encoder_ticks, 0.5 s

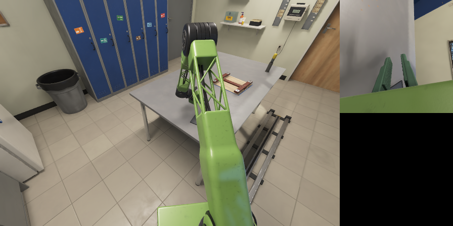R joints -2 51 103 -72 63 74, 862 -183 74, -2 -85 -53, -24 -51 83, 24. Torso joints 580. Base. Head -5 42. Camera 23 187 748, 74 -7 -67, -9 -100 0
2031,2631,3222,1225,2761,2889,24,580,0,0,2048,1990,2526

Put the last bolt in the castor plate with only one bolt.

2004,2631,3320,1042,2781,2721,31,580,0,0,2048,1992,2527
